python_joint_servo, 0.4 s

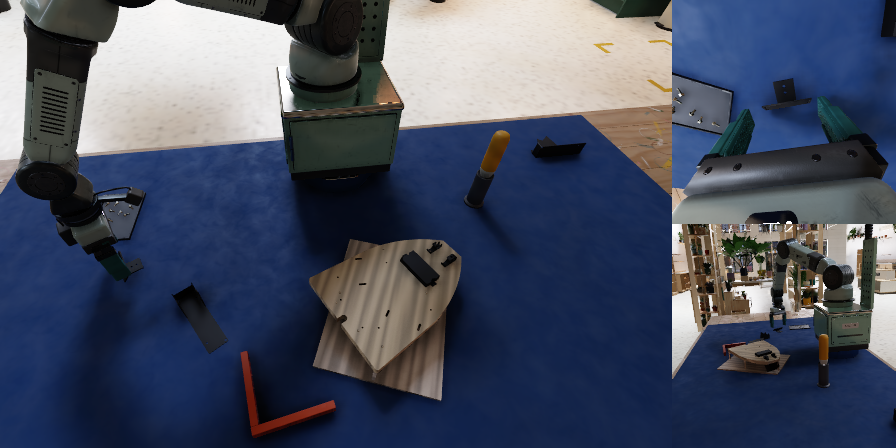R joints 53 60 -12 91 22 31 -14, 256 -489 47, 1 -1 -100, 90 44 1, 89. Camera 740 -129 633, -65 12 -75, 16 99 2
arm.servo_j([0.917, 1.049, -0.209, 1.594, 0.379, 0.536, -0.237])
arm.gripper.move(0.089)

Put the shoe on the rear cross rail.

arm.servo_j([0.912, 1.062, -0.210, 1.587, 0.382, 0.535, -0.230])
arm.gripper.move(0.085)
